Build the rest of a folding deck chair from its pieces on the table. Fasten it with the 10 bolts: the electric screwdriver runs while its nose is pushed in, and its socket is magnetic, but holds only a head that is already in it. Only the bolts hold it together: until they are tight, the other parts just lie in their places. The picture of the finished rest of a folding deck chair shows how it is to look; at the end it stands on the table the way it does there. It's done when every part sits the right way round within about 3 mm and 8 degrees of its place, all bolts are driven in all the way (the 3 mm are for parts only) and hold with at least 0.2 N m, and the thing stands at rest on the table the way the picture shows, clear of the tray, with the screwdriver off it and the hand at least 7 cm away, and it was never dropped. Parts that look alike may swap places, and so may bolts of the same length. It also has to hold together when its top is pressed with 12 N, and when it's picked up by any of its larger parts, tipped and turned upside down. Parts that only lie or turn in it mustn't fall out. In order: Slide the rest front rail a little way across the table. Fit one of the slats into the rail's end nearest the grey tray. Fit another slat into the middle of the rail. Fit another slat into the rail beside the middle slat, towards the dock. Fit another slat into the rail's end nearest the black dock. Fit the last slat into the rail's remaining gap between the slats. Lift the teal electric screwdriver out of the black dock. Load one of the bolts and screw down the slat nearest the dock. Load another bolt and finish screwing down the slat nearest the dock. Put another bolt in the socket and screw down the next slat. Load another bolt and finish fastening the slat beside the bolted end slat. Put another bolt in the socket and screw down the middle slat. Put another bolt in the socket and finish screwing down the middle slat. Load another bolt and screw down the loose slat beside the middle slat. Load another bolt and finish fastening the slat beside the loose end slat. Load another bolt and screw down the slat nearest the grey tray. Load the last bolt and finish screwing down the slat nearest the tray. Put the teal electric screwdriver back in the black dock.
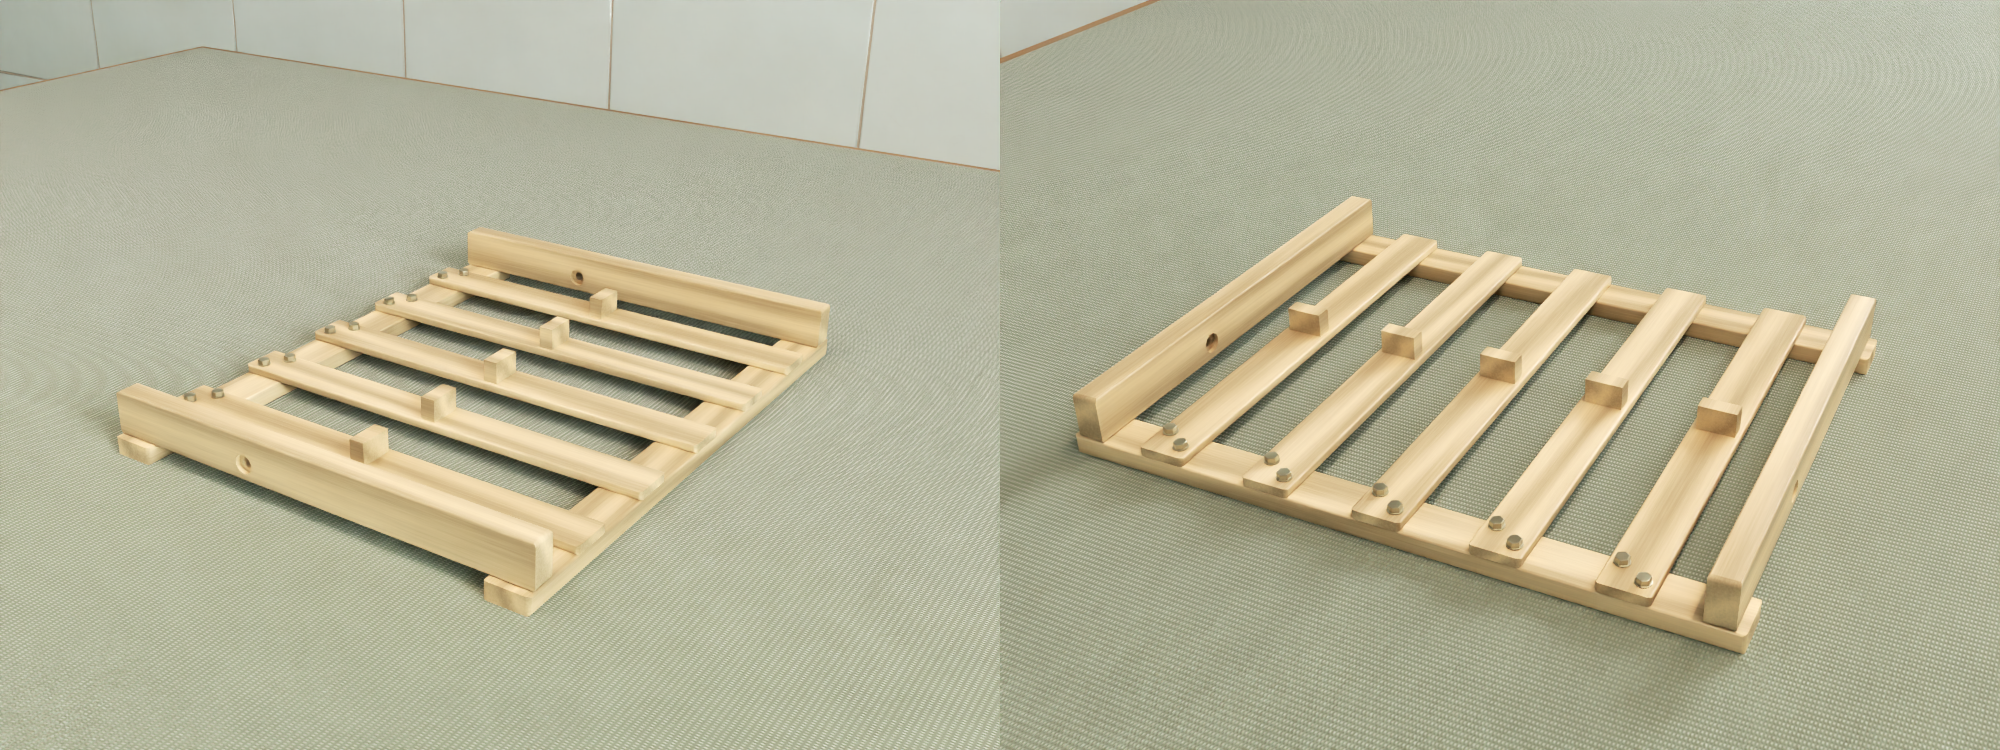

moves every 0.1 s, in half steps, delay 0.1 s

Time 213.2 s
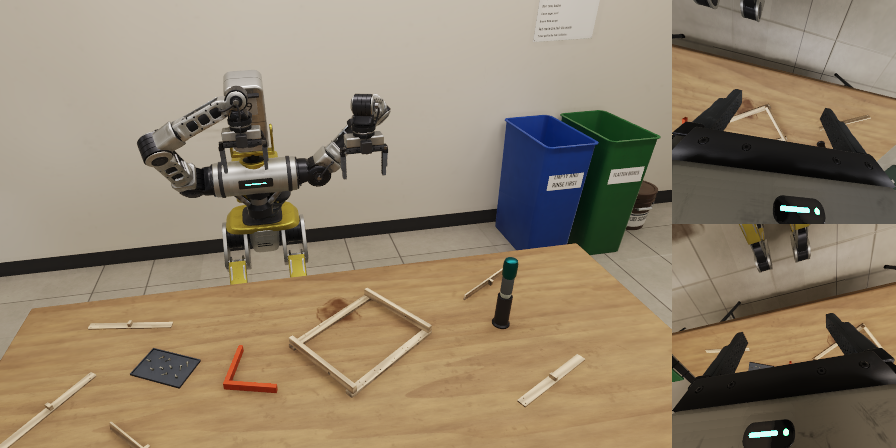C530 R432643591500600500599500515110e369622586 L522651589501600500599499515110e535620655

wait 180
E505502
E526511
E558524
E588536
E605543
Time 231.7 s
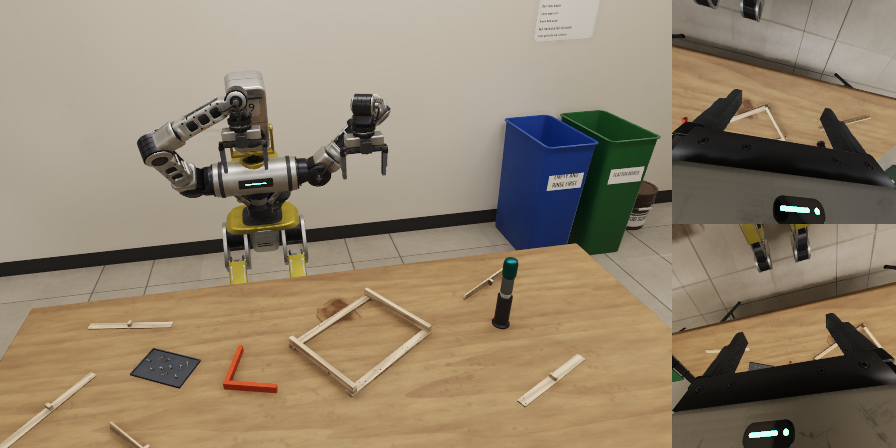C530 R432643591500600500599500515110e369622586 L522651589501600500599499515110e535620655

E603543
E586542
hold
hold
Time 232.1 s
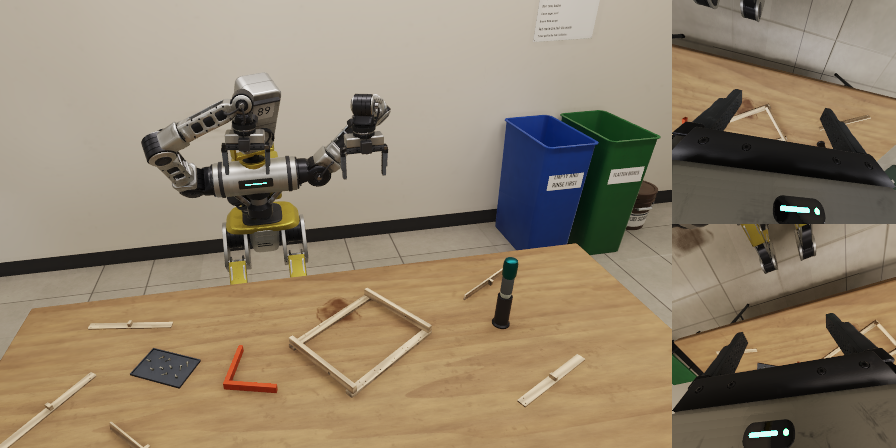C530 R433645590494600502599506509110e371622587 L522651589500600500599500515110e535620655

hold
hold
hold
hold
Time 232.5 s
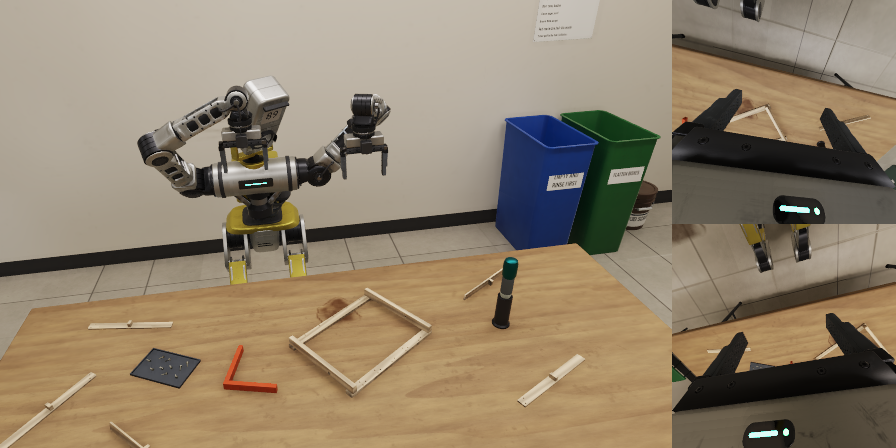C530 R432643591500600500599500514110e369622586 L522651589501600500599500515110e535620655

hold
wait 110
R500496500 L500496500
R500482500e500482500 L500482500e500482500
R500466500e500464500 L500466500e500464500
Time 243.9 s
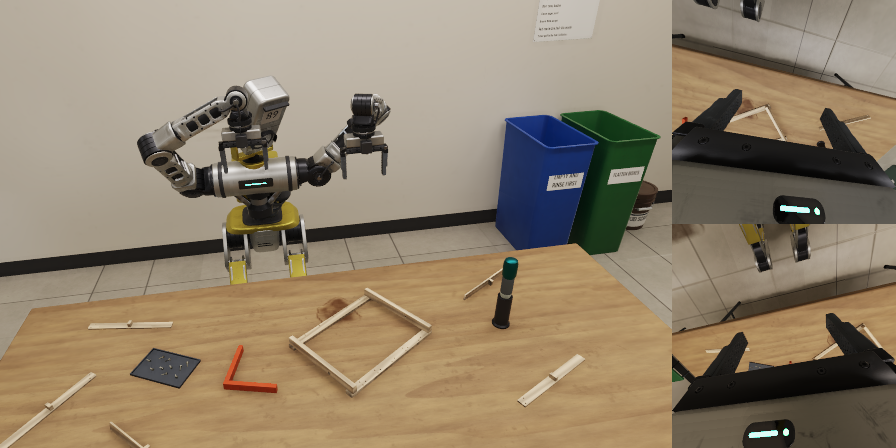C530 R432643591500600500599500515110e369622586 L522650589501600500599500515110e535620655

R500454500e499452499 L500454500e501452501
R500448500e499446499 L500448500e501446501
R500442500e499440499 L500442500e503440500
R500444500e498440496 L500444500e504440501
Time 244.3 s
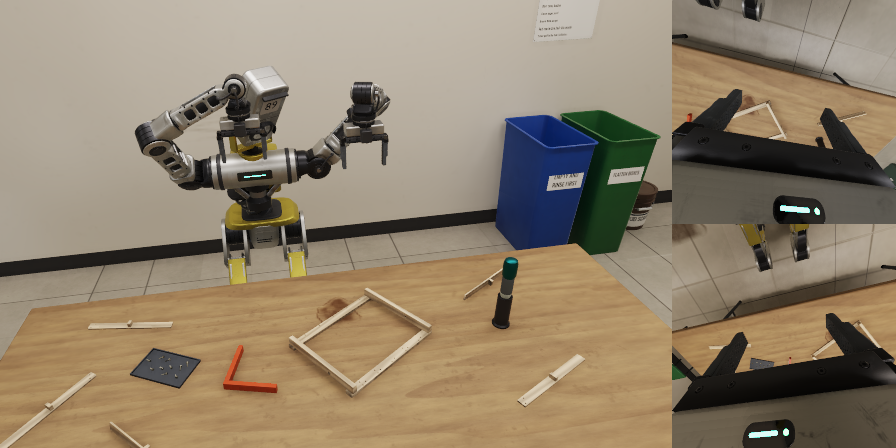C530 R432633591500600500599500515110e369613587 L522641589501600500599499515110e534611655

R500452500e497444492 L500452500e507444501
R500464500e497454489 L500464500e510452501
R500478500e497470489 L500478500e510468501
hold
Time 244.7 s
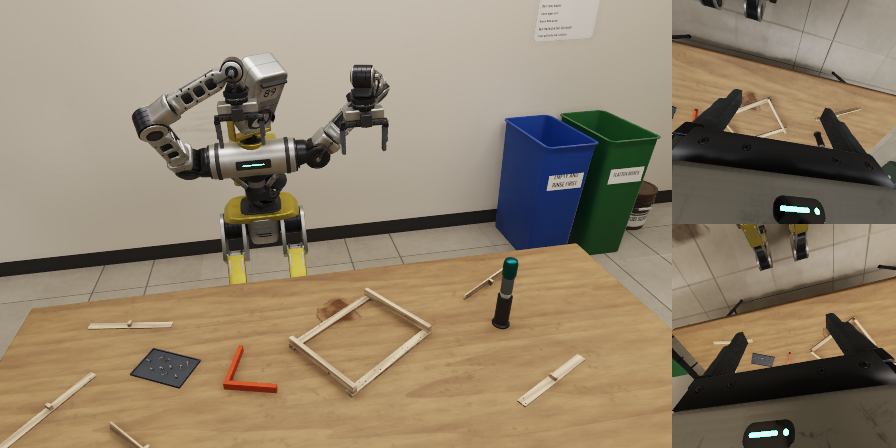C530 R432623591500600500599500515110e369602587 L521631589501600500599500515110e534601655

hold
hold
hold
hold
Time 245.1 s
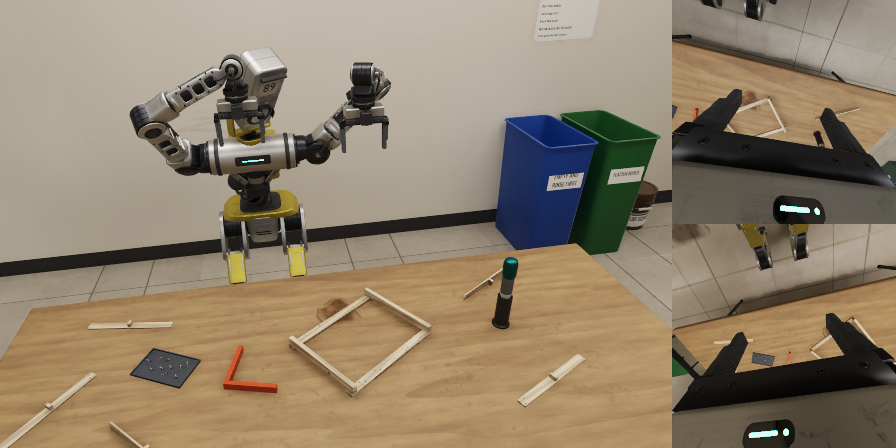C530 R432622591500600500599500515110e369601586 L522629589501600500599499515110e535599655

E498500
E482497
E452493
E423488
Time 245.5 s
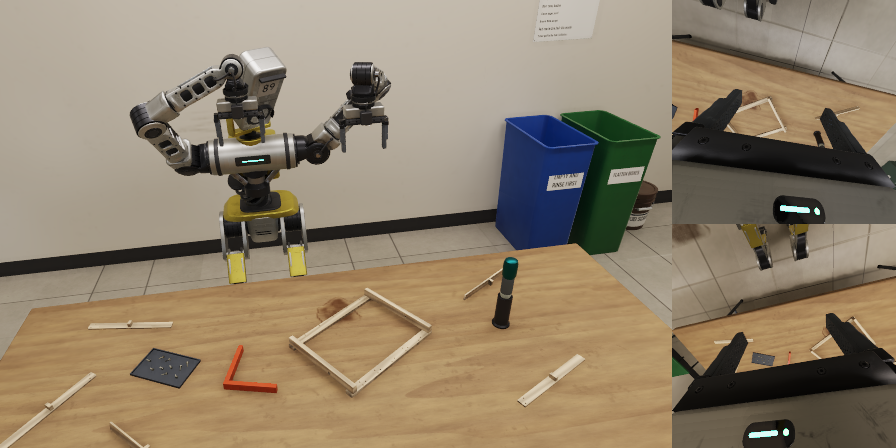C530 R432622591500600500599500515110e369601586 L521629589501600500599499515110e535599655

E405486
E402486
L500500500 E419488
hold
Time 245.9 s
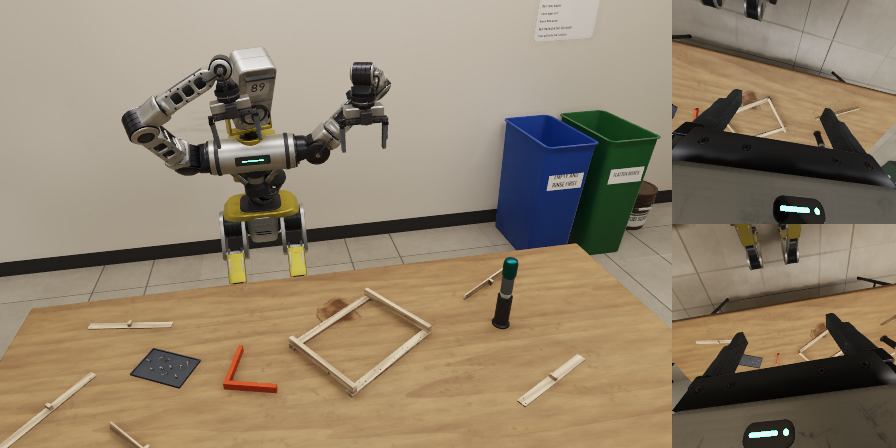C530 R430621590510599502597490524110e363603584 L521629589501600500599499515110e535599655

hold
hold
hold
R513510501
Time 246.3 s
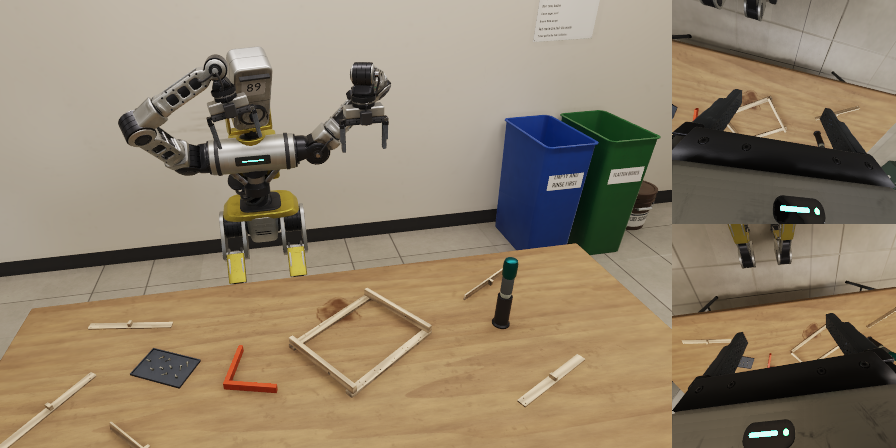C530 R431621591517598503594483529110e361605584 L522629589501600500599499515110e535599655

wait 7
L503500499498500499500
L505500498496500498500
L507500499494498498500
L510500496492498499500e501500513
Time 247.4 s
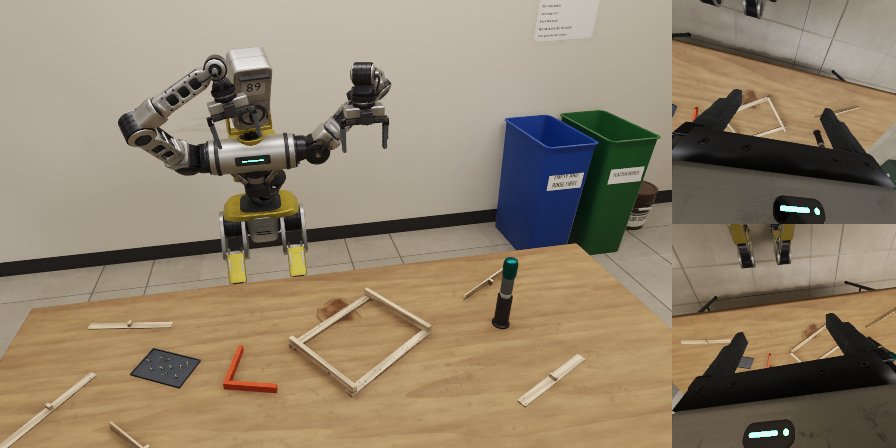C530 R431621591517598503594483529110e361605584 L522629589501600499599499515110e535599656

L515500495488498497500
L519500495486498497500e504504523
L525500493483498495500
L527500492481498494500e503508529
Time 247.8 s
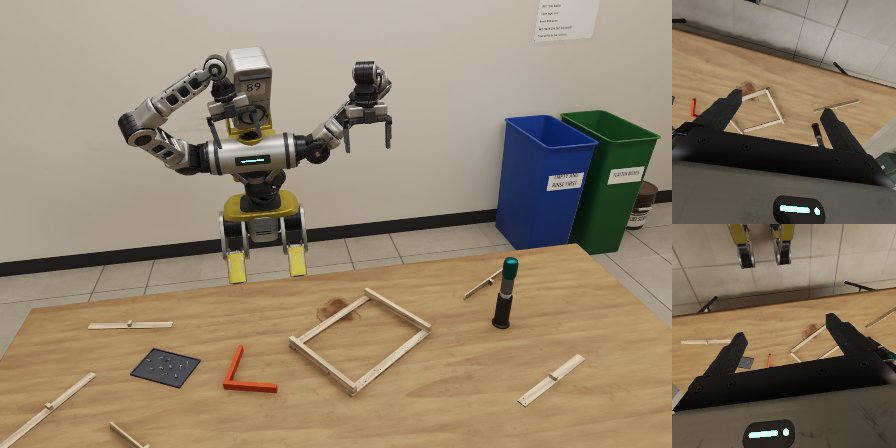C530 R431620591517598503594483529110e361605584 L525629588503600491599499516110e536600659

L530500490479498494500
L532496489475498492500e505512535
L535496488473498493500e506514539
L537496489471500492500e508516540
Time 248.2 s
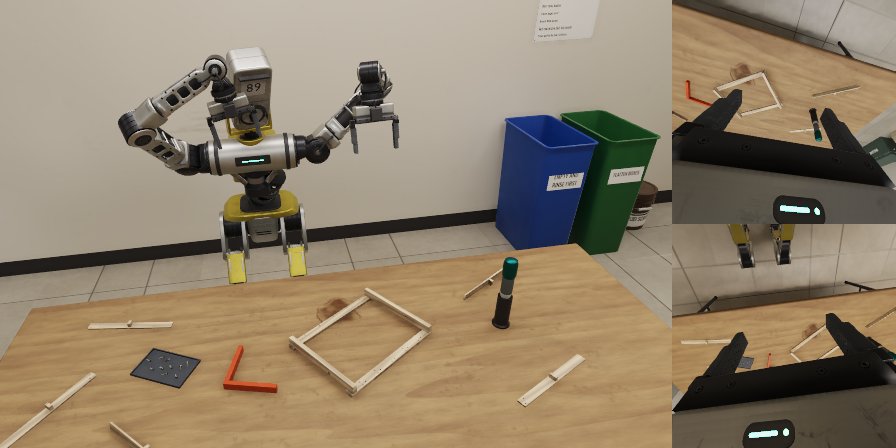C530 R431621591517598503594483529110e361605584 L531629586508597475598497518110e537602666

L538494487470502490500e509522541
L538492485468502489500e509526541
L538490485468504489500e509530541
L535488484466506488500e509532541
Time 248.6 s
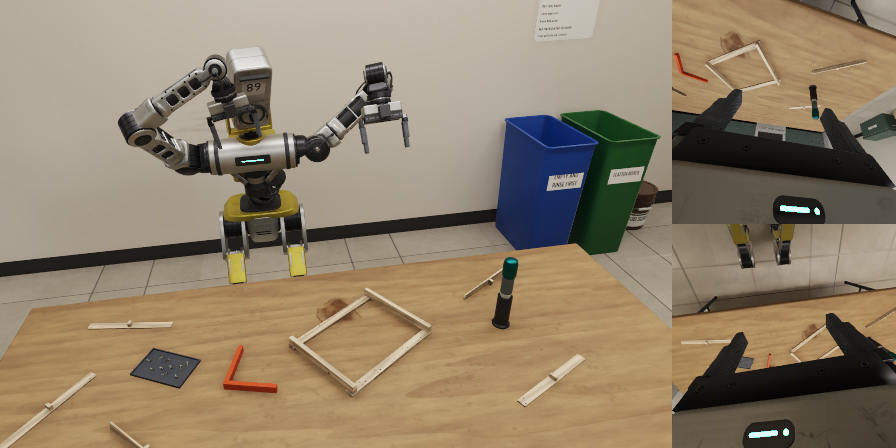C530 R431621591517598503594483529110e361605584 L539628583514588454598494518110e539607675

L531486482463506485500e510536539
L526484483461508484500e513542538
L520482482461512484500e512546535
L513478479459514483500e513548531
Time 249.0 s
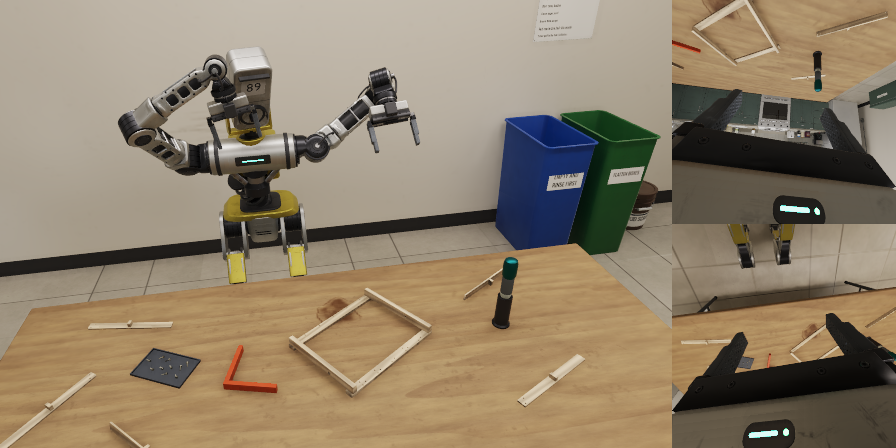C530 R431620591517598503594483529110e361605584 L546625579519571432598489515110e541615683

L504474480459516479500
L497472481462520467500
L498480488471522443500
L505490498486516417500e497524523
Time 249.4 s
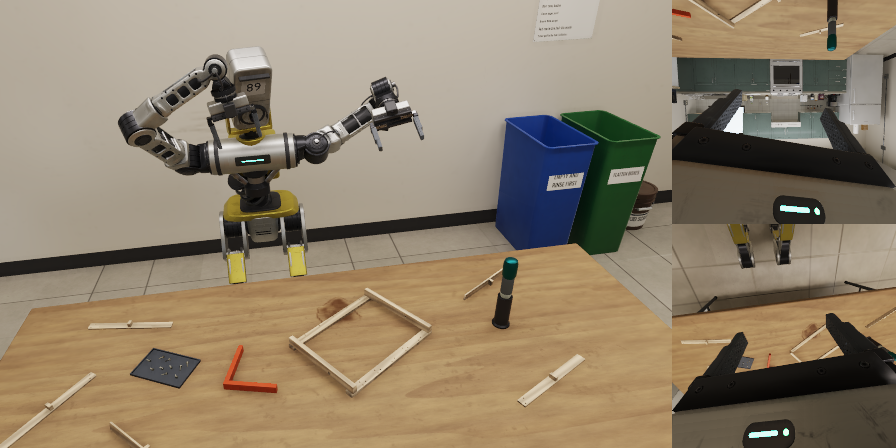C530 R431620591517598503594483529110e361605584 L547620575518545412597476508110e544626688

L512496507500508403500e492510520
L513494512509504398500e491504518
L511484511509504398500e491504516
L498472504502506404500
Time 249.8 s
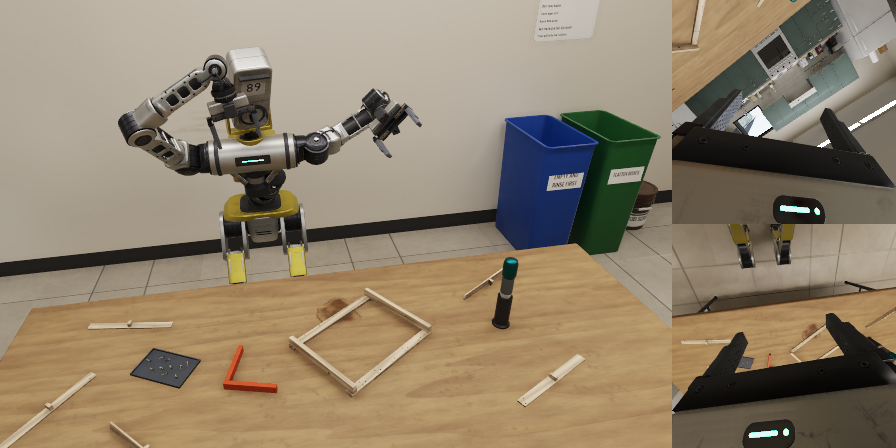C530 R431621591517598503594483529110e361605584 L549618576534525409561421501110e543629693

L482456491491512416500
L460444475477524430500
L438438466468540442500
L419444465466550452500e529542471
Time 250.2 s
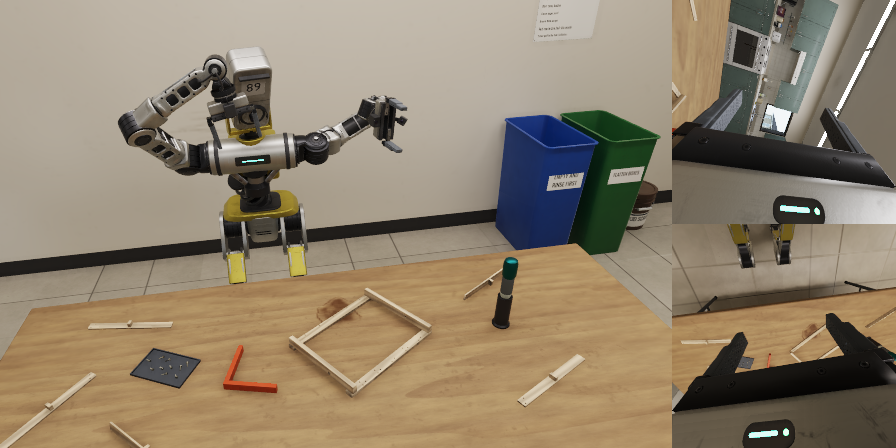C530 R431620591517598503594483529110e361605584 L546609574532496405502400505110e544632694

L405458472469554455500
L393480482475556455500
L389500492480556453500
L388524500485556451500e521530459
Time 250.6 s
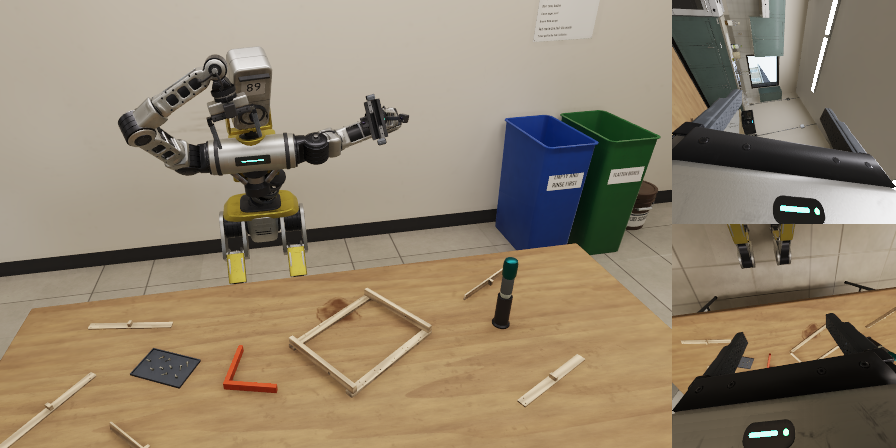C530 R431620591517598503594483529110e361605584 L526600568488470405476408532110e550641686

L390546505491554449500
L395568509497552445500e517526453
L404584513501550444500
L419600514506548442500e513520451
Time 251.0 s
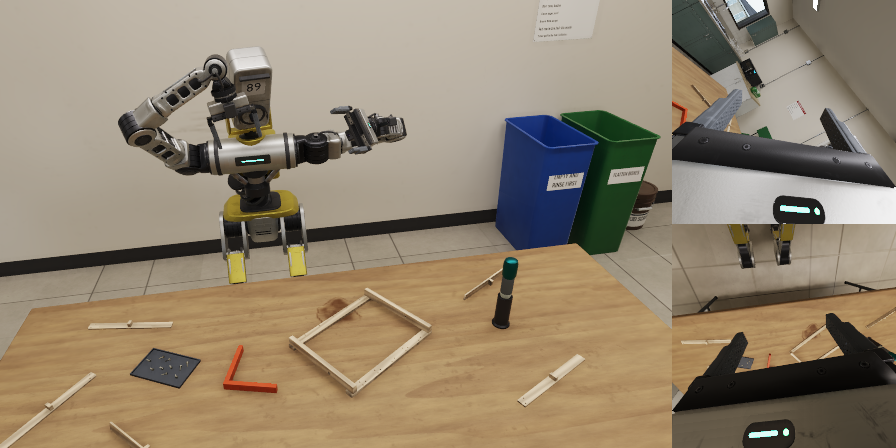C530 R431621591517598503594483529110e361605584 L503609569443477421460424551110e554646677

Re563458521 L434610519509544441500
L451620519513540441500e509514452
L466622521516536440500
L486626518518532440500e507516451
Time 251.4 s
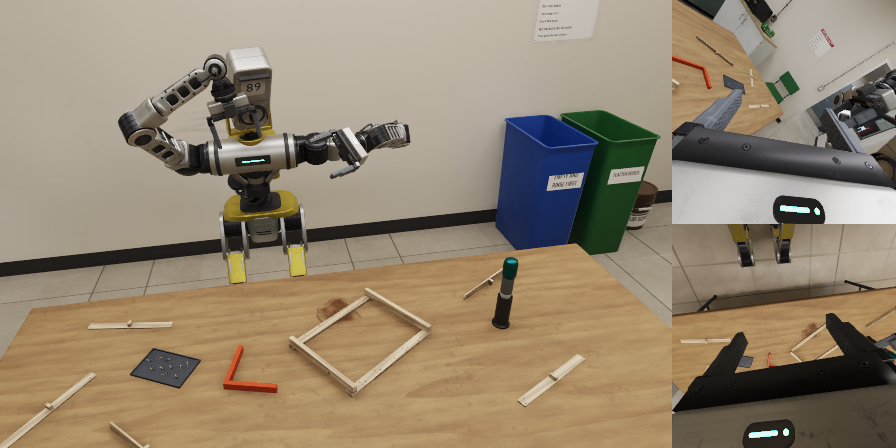C530 R431621591517598502594483529110e361605584 L488632573418512444449441562110e556649667

L502618516518528440500e503500456
Re565464520 L516612515520524441500e502498458
L529606514521518442500
L545604516523518434500
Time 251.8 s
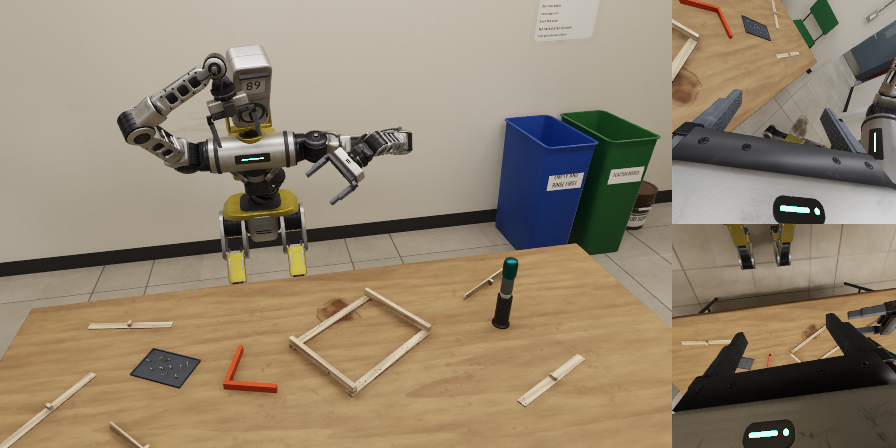C530 R431620591517598504594483529110e360604583 L487656576421550464441455567110e557651658

L553590513522516436500
L555572509520510446500
L555556507518506451500e498492469
L555544507516504455500
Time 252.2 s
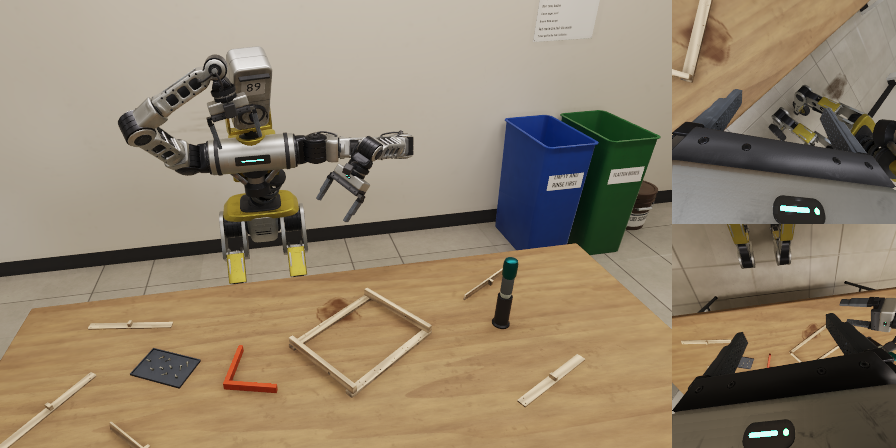C530 R431620591517598503594483529110e360605584 L496673578445581480433471568110e557651649

L553534507513504458500
L552526504511502461500
L549518502512500466500e496490479
Re566472524 L542512504510500470500
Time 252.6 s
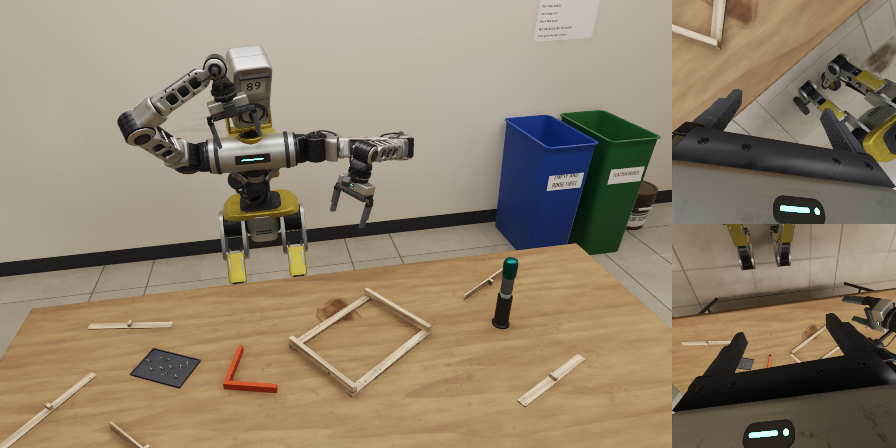C530 R431620591517598504594482529110e360604583 L509683580476597492428488568110e556650644

L536508502508500475500e497492486
Re566470525 L530506501506498479500
L523502501504498484500e497490492
L516502502503500488500
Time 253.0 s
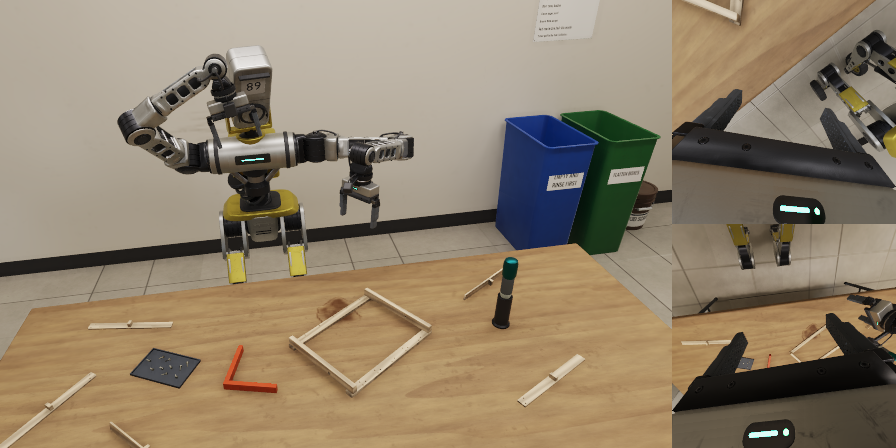C530 R431620591517598504594482529110e360604583 L516684580492600497426496567110e556649641

L508498501501500492500
L504500502
hold
hold
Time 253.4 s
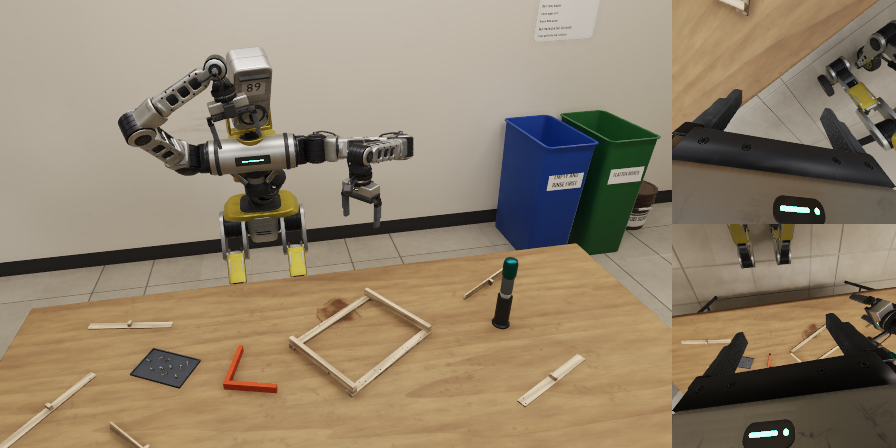C530 R431621591517598503594483529110e360605584 L518685580500600499425501567110e555648640

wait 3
R513510499
R516512493496534537500
R521516487493536532500
R525520480493536527500
R529524471493536523500
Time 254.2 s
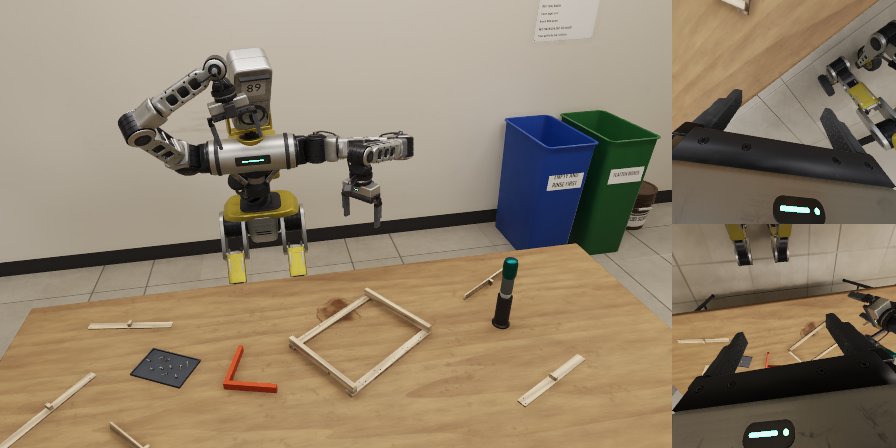C530 R432621590520598501594481529110e360605584 L519685580500600499425501567110e555648640

R534528460491538518500
R536530452488534515500
R534520450482526502500
R529510444479516487500 L500500500
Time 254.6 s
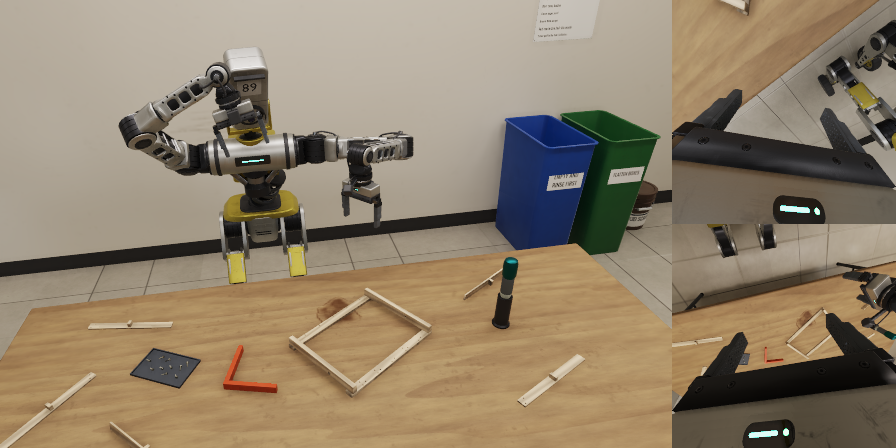C530 R438624582524597494595477520110e362607582 L519685580500600499425501567110e555648640

R527506435475508476500
R530500429473502470500
R530494428470498467500e467524491
R529486427465494463500
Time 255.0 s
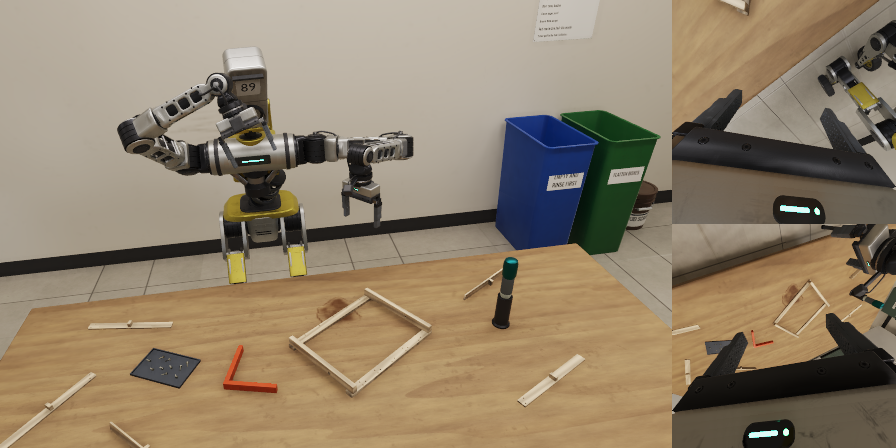C530 R444626570537590478593467518110e359610580 L519685580500600499425501567110e555648640

R527478426459492462500
R524470430454490462500
R518464436450486463500
R511456445446484464500e454540495
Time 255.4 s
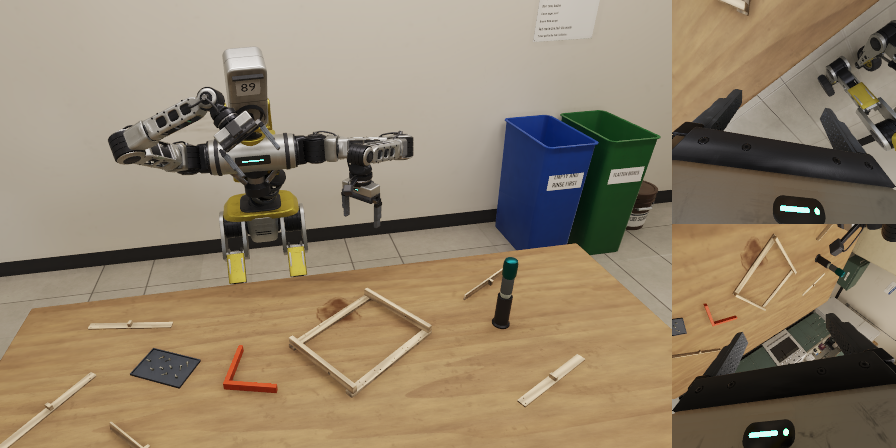C530 R451621553563564456578449537110e352617578 L519685580500600499425501567110e555648640

R504448457441482467500
R497440472433482471500
R492436485428480474500e457540507
R487434503421478478500
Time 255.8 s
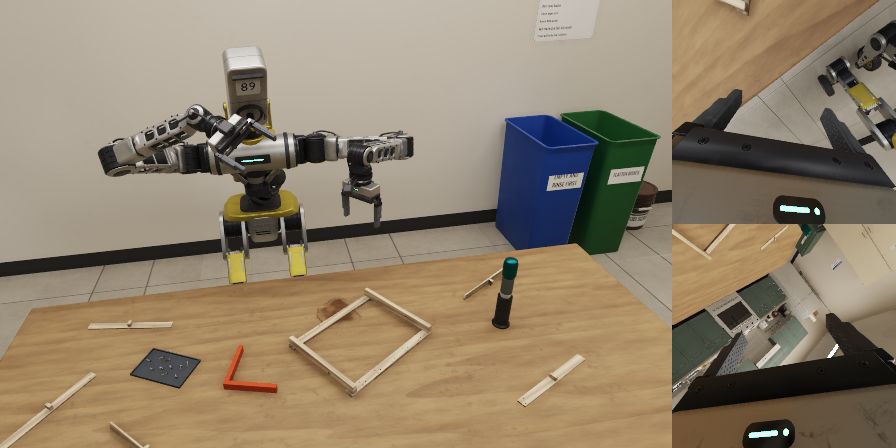C530 R452611543581524446559456568110e342627577 L519685580500600499425501567110e555647640

R482436520415480485500e459532512
R478442535410480489500
R476454549405482497500e462526517
R473472559402484502500
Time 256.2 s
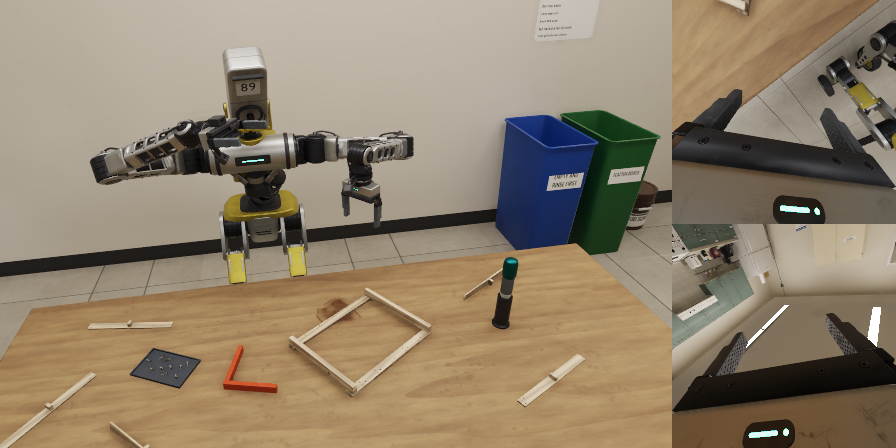C530 R449597547589482458543502590110e333634579 L519685580500600499425501567110e555647640

R475490568398484507500
R477516568398484515500e470516517
R480544565399484522500
R479572561401484527500
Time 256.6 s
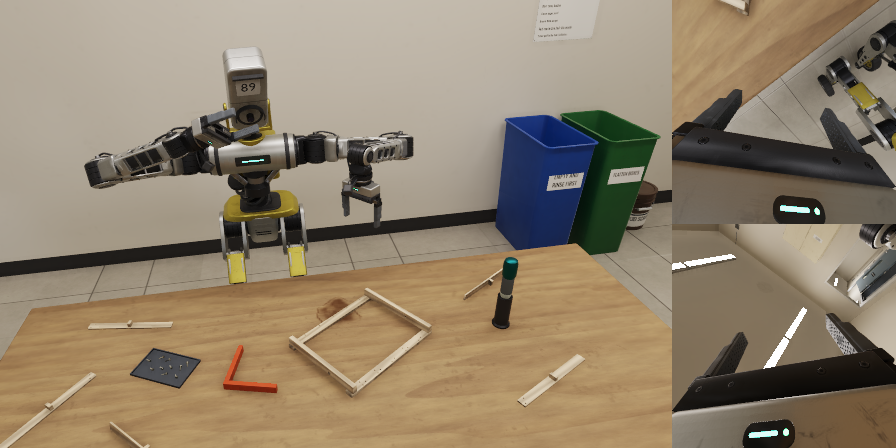C530 R443595560594468490530568567110e326638583 L519685580500600499425501567110e555647640

R474592549407484530500
R469610537411484536500
R461624522416482541500e478512521
R452634509423482547500
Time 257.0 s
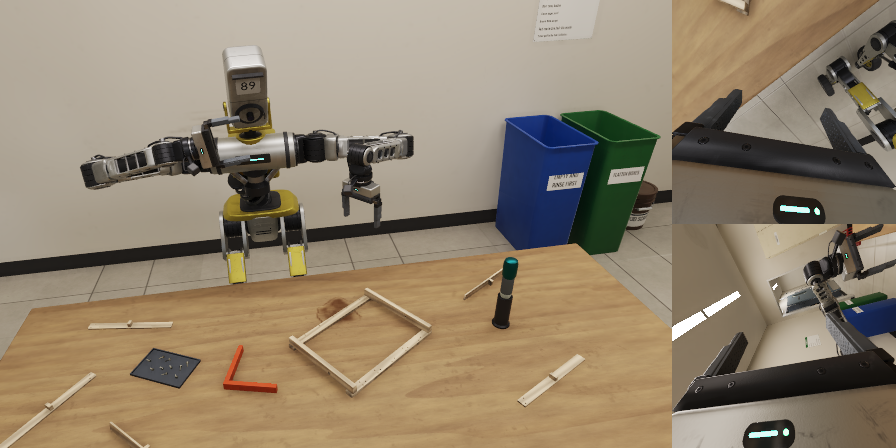C530 R437614571598494517505600506110e320641588 L519685580500600499425501567110e555647640

R441638494428482551500e480512519
R429636487436480553500
R416632475445482555500
R407622470451482557500
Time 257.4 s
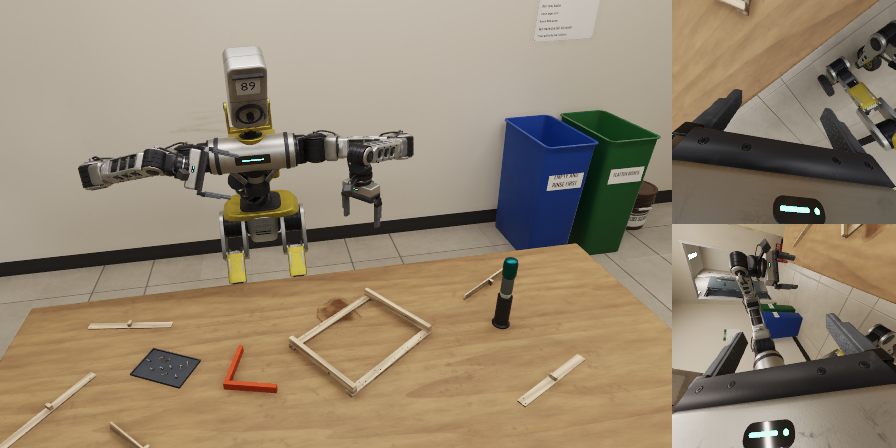C530 R425644571589540522474584452110e316643593 L519685580500600499425501567110e555647640

R399608468459484557500e487510517
R395594469466486555500
R393580468473486553500
R393566473477488552500
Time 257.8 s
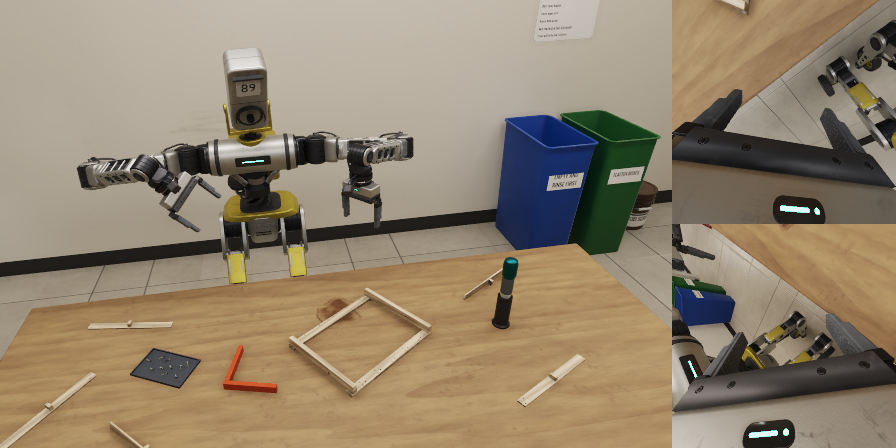C530 R403668564562578512454548426110e312646597 L519685580500600499425501567110e555648640

R399554476482492549500
R405540482488492544500
R413530486491494539500
R422522489493496533500
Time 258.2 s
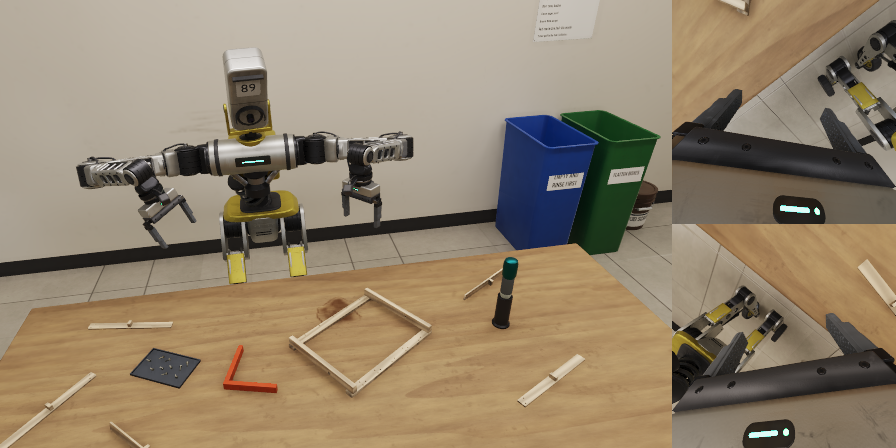C530 R380680559529595504448519417110e310646601 L519685580500600499425501567110e555648640

R434516492496496530500
R445512495497498524500
R457508496499500520500
R469504500498500514500
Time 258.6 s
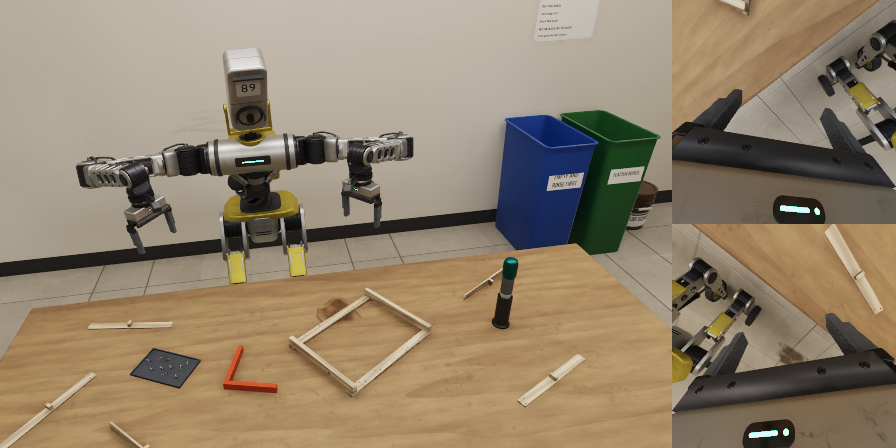C530 R365684557508600501447504415110e308647603 L519685580500600499425501567110e555648640

R482502499500500508500
hold
R498500499
hold
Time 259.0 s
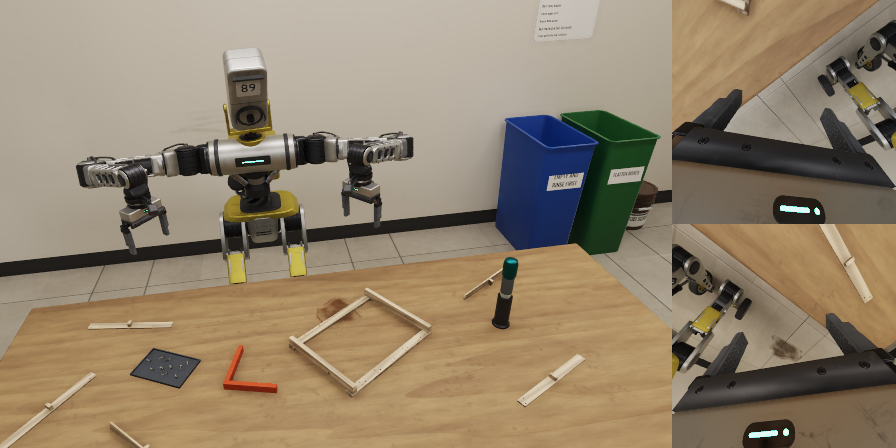C530 R360685557500600500447500415110e308647604 L519685580500600499425501567110e555648640

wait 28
L499502496500500500495
L495510482
L487520463500500500489
L481530443500502500500
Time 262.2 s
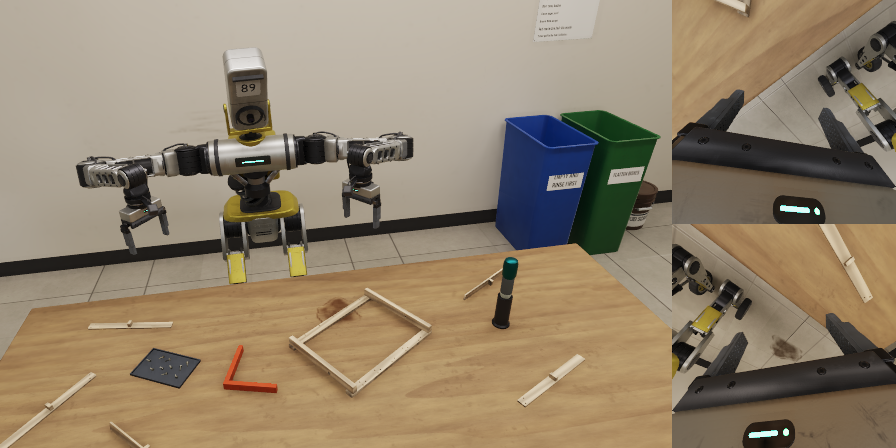C530 R360685557500600500447500415110e308647604 L518686579500600499425501567105e555648638

L478538430500502500490
L474544420500504500500
L474546416500504500490
L472544413498504499500
